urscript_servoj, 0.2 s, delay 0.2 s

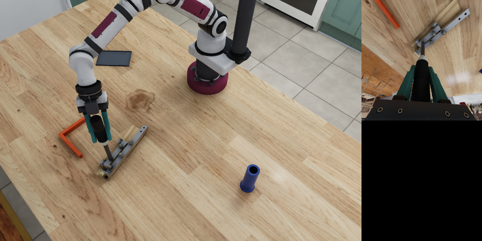R joints 4 41 76 9 64 -93, 531 52 176, 21 35 -91, -84 54 1, 33. Camera 710 585 940, -41 -43 -80, -72 69 0
servoj([0.0697, 0.7096, 1.3324, 0.1650, 1.1169, -1.6155])
rq_move(150)

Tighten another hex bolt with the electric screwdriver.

servoj([0.0689, 0.7118, 1.3352, 0.1664, 1.1105, -1.6157])
rq_move(192)
